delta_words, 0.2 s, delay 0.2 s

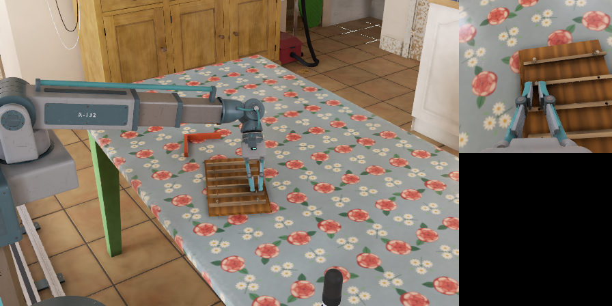R 64 886 1345, 6 79 -61, -100 6 -2, 11. Base. Camera 914, -1 50 87, 100 2 0

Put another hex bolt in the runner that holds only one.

R left 2 up 19 away 3 tipleft 1
